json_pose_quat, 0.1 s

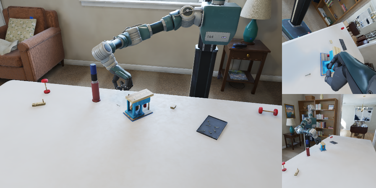R 498 -462 100, 22 -2 -98, -16 98 -6, 0, tips 17 37 106, 19 57 107, 6 44 74, -10 40 66, -21 39 60. Base. Camera 1442 -235 662, -85 -12 -51, -15 99 1
{"arm": {"position": [0.498, -0.462, 0.100], "rotation": [0.108, -0.086, 0.990, -0.021], "gripper": 0.000, "thumb": [0.017, 0.037, 0.106], "index": [0.019, 0.057, 0.107], "middle": [0.006, 0.044, 0.074], "ring": [-0.010, 0.040, 0.066], "little": [-0.021, 0.039, 0.060]}, "base": [0.000, 0.000, 0.000]}

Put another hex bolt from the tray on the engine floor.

{"arm": {"position": [0.494, -0.470, 0.093], "rotation": [0.072, -0.204, 0.976, -0.027], "index": [0.018, 0.057, 0.107]}}
